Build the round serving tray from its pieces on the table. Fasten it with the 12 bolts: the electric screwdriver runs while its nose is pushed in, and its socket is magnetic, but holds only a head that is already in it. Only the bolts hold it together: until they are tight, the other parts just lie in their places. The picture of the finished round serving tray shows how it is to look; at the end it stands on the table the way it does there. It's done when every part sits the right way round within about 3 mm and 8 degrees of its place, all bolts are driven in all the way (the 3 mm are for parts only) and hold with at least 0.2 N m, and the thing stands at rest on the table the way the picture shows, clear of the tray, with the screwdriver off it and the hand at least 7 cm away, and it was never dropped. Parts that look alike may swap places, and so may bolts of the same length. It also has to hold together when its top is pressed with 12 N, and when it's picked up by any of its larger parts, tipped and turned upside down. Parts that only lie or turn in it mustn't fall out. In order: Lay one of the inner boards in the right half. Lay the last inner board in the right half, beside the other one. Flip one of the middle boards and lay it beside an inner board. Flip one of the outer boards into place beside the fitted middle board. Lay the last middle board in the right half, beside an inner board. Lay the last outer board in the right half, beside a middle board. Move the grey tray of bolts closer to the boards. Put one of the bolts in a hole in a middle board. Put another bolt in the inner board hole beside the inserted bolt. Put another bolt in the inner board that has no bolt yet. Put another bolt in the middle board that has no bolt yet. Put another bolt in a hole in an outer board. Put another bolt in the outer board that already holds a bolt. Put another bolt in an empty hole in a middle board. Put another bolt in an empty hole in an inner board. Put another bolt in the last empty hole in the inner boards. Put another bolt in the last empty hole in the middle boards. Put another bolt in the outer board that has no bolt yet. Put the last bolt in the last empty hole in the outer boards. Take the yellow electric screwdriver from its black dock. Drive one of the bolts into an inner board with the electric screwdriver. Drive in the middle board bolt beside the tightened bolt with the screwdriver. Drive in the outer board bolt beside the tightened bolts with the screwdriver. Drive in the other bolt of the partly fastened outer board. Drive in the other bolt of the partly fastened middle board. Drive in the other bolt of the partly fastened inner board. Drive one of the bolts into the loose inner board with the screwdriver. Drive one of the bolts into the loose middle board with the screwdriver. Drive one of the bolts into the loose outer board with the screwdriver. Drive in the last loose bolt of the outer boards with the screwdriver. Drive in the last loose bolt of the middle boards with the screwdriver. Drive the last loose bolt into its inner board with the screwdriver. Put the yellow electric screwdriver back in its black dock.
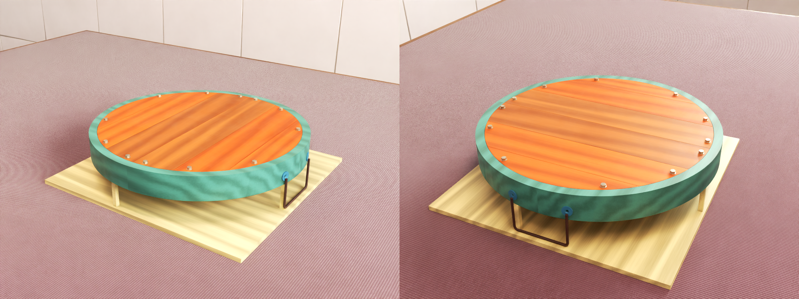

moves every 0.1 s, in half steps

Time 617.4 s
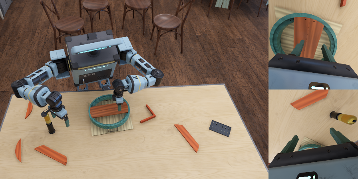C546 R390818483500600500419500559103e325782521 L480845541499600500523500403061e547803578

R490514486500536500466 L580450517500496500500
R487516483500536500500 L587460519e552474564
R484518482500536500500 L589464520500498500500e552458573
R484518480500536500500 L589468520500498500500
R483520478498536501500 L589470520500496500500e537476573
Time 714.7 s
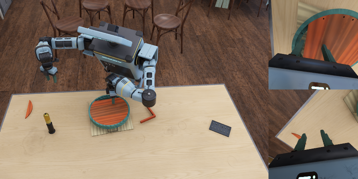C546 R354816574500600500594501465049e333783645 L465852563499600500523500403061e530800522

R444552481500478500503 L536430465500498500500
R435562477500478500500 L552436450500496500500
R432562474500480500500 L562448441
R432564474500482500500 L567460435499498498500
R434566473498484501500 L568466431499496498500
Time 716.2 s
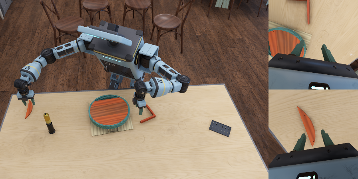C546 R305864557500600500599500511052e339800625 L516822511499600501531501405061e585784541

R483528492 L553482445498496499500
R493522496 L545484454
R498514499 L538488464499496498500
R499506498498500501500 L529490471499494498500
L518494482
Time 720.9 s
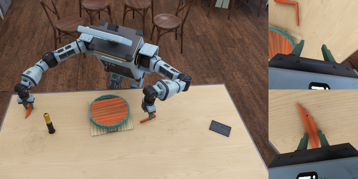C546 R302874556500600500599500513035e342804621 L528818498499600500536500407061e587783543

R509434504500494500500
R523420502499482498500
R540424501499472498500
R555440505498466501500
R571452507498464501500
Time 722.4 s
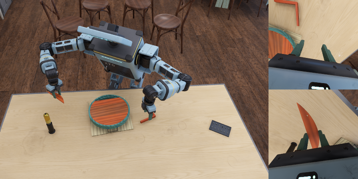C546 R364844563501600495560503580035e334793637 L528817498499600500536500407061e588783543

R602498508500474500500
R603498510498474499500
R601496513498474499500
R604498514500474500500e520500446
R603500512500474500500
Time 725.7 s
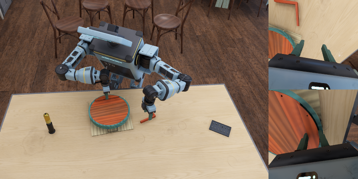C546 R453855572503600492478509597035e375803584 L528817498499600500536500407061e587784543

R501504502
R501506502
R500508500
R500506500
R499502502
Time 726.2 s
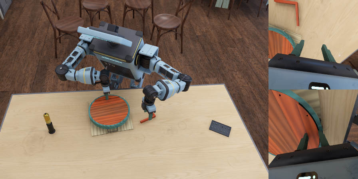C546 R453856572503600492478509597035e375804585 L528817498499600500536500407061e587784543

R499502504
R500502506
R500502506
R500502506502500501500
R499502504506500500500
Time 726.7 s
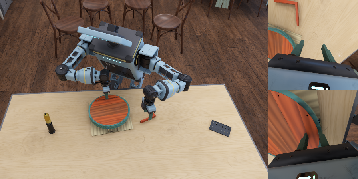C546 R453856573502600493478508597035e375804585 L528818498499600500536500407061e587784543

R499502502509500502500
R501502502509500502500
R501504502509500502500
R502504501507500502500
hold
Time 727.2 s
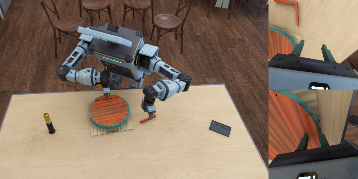C546 R453857573500600500478500597035e376805584 L528817498499600500536500407061e587784543

hold
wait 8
R500502500502500499514
R500502500502500499509
hold
hold
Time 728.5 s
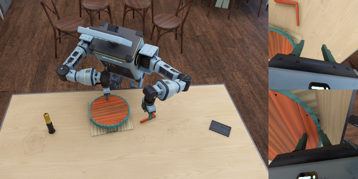C546 R453857573500600500478500598044e376805584 L528817498499600500536500407061e587784543

R500502500
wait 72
R500494500
R498470501
R486446502
R459436503500498500500
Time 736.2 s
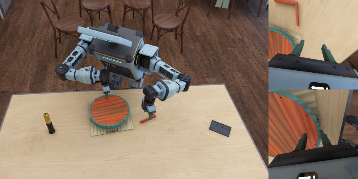C546 R452851573501600500478500598044e375801584 L528817498499600500536500407061e587784543

R435438506
R417448507500498500500
R409458507500496500500e420468560
R404464507
R404468507500498500500
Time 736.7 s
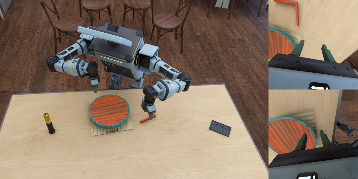C546 R429837575501600500475500597044e355792598 L528817498499600500536500407061e588783543

R403474509
R403478509501498502500
R402480507501496502500
R402480507
R403478509500498500500e461484588
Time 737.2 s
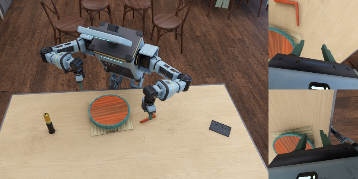C546 R402830577501600500473501596044e339790621 L528817498499600500536500407061e588783543

R403478511
R401478510501498502500
R400480508501496502500
R400480508
R403478509500498500500
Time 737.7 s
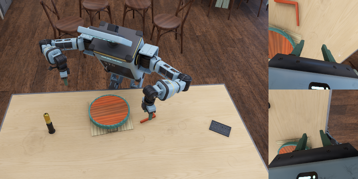C546 R375824580501600500470501596044e333787643 L528817498499600500536500407061e588783543

R403478509501496502500
R406480506e498488542
R416482505501498502500
R424484505500498500500
R433488505500496500500
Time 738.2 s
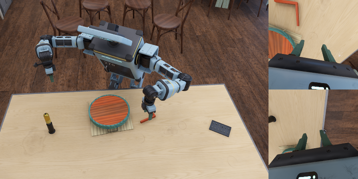C546 R350819582501600500468500595044e332785654 L528818498500600500536500407061e588783543

R443488504501496502500
R455492502501496502500
R467494501500496500500
R482498501
R496500501501498502500
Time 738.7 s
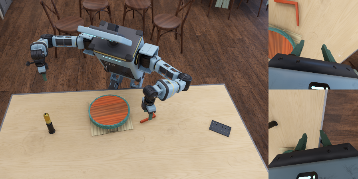C546 R339817583502600500464500593044e332785656 L528817498499600500536500407061e588783543

R500500500
hold
B500500501
B503499508
B507497521
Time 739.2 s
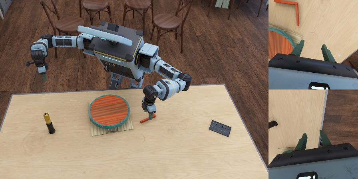C546 R340817582501600500463500593044e332785654 L529817499499600500537500407061e588783544

B511496535
B516495548
B520494559
B522493567
B523492570
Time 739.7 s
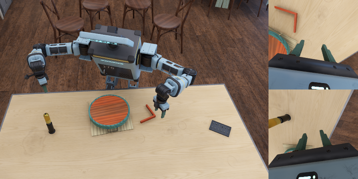C546 R348817548501600501446500584044e327785618 L550817503499600500554500416061e600783559

B523492571
B522493569
B521494563
B518494554
B514495542
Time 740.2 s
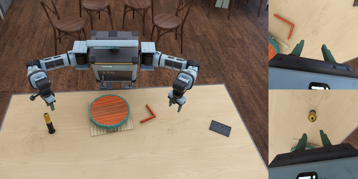C546 R369817509500600501427499568044e330785571 L576818515499600500573500432061e609783582

B509497530
B505499516
hold
hold
hold
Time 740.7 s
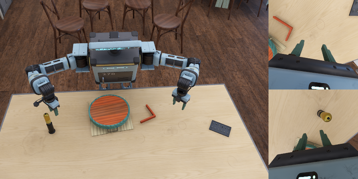C546 R375817501500600501423500564044e333785561 L581818519499600500577500436061e611783588

hold
hold
hold
hold
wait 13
L504502499499508498500
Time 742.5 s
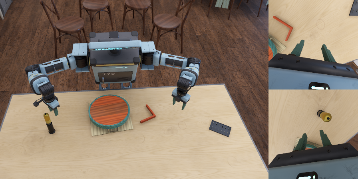C546 R375817501500600501423500564044e333785561 L581817519500600500576500435061e611783588

L508504500499516496500
L517510501498524494500
L529516500498530492540
L543522498497534490540
L553526497497534490540
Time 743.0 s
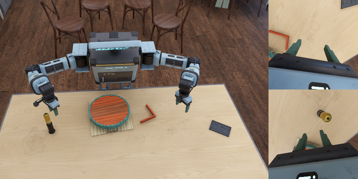C546 R375817501500600501423500564044e333785561 L589822519506600497556494418086e612784590

L564532498498534492531
L573538500500534492500
L582540497499534490500
L586542496499532490500
L588546496499532490500
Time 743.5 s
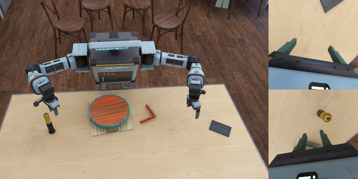C546 R375817501500600501423500564044e333785561 L611833518512599493527490404110e614786597

L589548497501532489500
L586548496501530489500
L586548496501528489500
L588548496501528489500
L588548494501530489500e498502494
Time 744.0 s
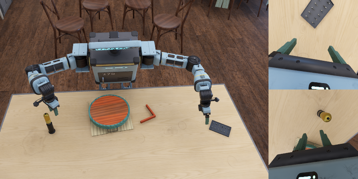C546 R375817501500600501423500564044e333785561 L635846517519598491498491400110e614789599

L586548494501530489500
L586548494501528489500
L584554495503528489500
L582552495502530487500
L572548496502528487500
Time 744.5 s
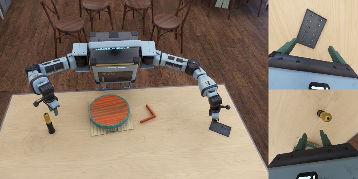C546 R375817501500600501423500564044e333784561 L658860516526596487469495405110e612792593

L559542496503526489500
L547540497504522491500
L536536496502516493500
L524536495501510496500
L514536498
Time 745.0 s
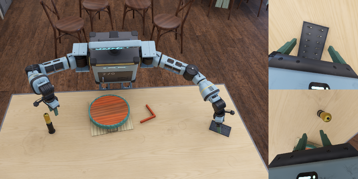C546 R375817501500600501423500564044e333784561 L669871516530594485455500411110e609798585

L508530500
L504522499
L499512498
L500504500
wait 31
L502500499
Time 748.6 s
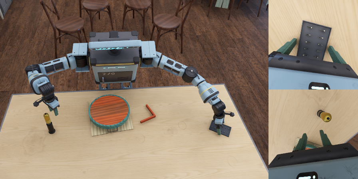C546 R375817501500600501423500564044e333784561 L670875516530594485455500411110e608801582

hold
hold
L500498500500500500475
hold
L500500500
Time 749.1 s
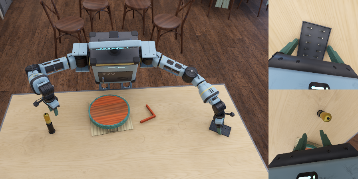C546 R375817501500600501423500564044e333784561 L670874515530594485455500411096e608801582

hold
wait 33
L500498500
L500490500
L498478499
L491462498
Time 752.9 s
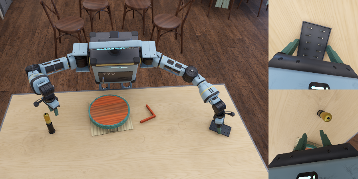C546 R375817500500600501423500564044e333785561 L670873515529594485455500411096e608800583

L480454497499502498500
L461452495499508498500e519468538
L442462494500514500500
L431472491498516501500
L426480488500516500500
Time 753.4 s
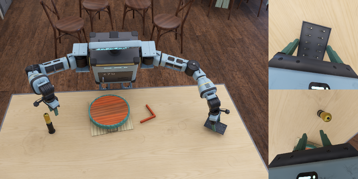C546 R375817501500600501423500564044e333785561 L656864514529594482446500416096e612794593

L426484488500516500500
L425486486498514501500
L423486487501514502500
L421488485501514502500
L423490485498514501500
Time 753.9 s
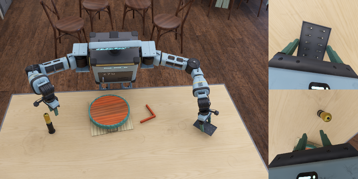C546 R375817501500600501423500564044e333785561 L635862510526594478435500424096e613793597

L425492486500512500500e501494496
L427490485500512500500
L425488484500512500500
L425490486500512500500
L423494487500512500500
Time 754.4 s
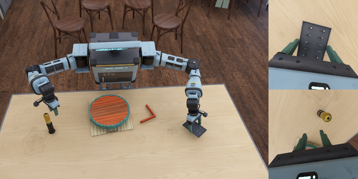C546 R375817501500600501423500564044e333785561 L615861506523594476427501432096e613792595

L423496487500512500500
L422496489500512500500
L422496489498512501500
L422494489500512500500
L424494488500514500500e489500470
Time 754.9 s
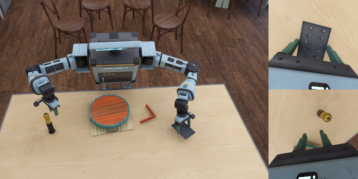C546 R375817501500600501423500564044e333785561 L594861502521594473419501441096e611794589

L426496488500514500500
L426496490500512500500
L423498493501512502500
L422496489499514502500
L424496488500514500500
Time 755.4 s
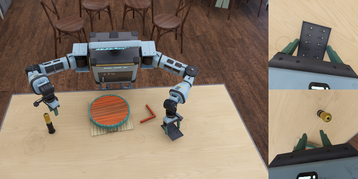C546 R375817501500600501423500564044e333785561 L573862499516594471412500452096e607796580

L428498487500512500500e480504458
L430502489500512500500
L437504491500512500500
L440504492500512500500
L446504493498512501500
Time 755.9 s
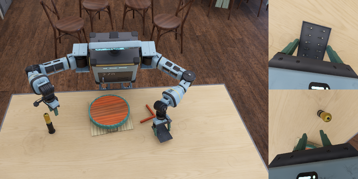C546 R375817501500600501423500564044e333785561 L555864496513594469407501462096e602799569

L452506493498512501500
L457510496500510500500
L463514496500508500500
L474516497500506500500
L483518499
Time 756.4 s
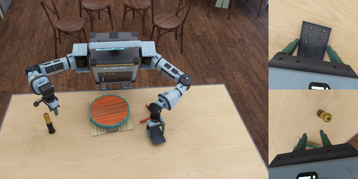C546 R375817500500600501423500564044e333785561 L546869495511594468405500470096e597802563

L492516500
L496514501
L498512501e497500497
L498508501
hold
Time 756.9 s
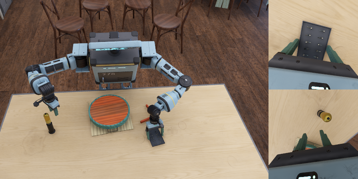C546 R375817500500600501423500564044e333785561 L545874494511594468405500470096e595804562

hold
hold
L501494502
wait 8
L499496502
hold
L500496500
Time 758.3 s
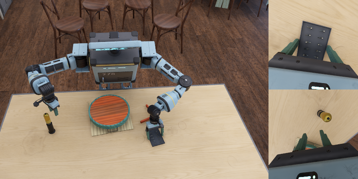C546 R375817501500600501423500564044e333785561 L545874495510594468405500470096e595804562

hold
hold
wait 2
L500500500500500500514
hold
hold
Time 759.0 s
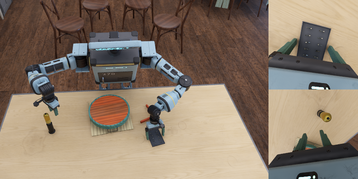C546 R375817501500600501423500564044e333785561 L545874494510594468405500470110e595804562

hold
hold
hold
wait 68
L498494501
L499470502
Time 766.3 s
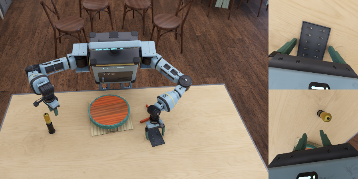C546 R375817501500600501423500564044e333785561 L545873495510594468405500470110e595804562

L501446502499494498500
L500442500503482495500
L499448498507472494460
L499458496508466491460
L499468496505464490460
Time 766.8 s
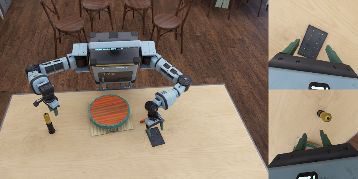C546 R375817501500600501423500564044e333785561 L545859494522594475414507449084e593799558

L498474494504464491460
L498478494504466491460e468488468
L498482494503466489460
L498484494501464487465
L499486496501466487500
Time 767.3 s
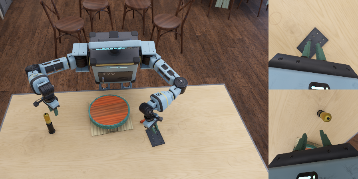C546 R375817501500600501423500564044e333785561 L545854493538592487437516424013e584797549

L498486494501466487500
L496490493498466486500e464478469
L496492493498468484500e462462469
L500492494496468485500e461460472
L500492494496468485500e457462473
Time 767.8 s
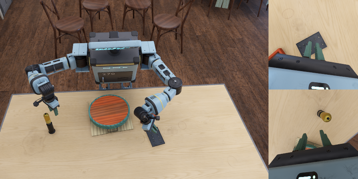C546 R375817501500600501423500564044e333785561 L544851491552585500467520408013e574791541

L498496494495468483500e453468474
L498494492495468483500e449468475
L498496492495470483500e447470476
L498498492493470481500e448478477
L498500494492470479500e447490482
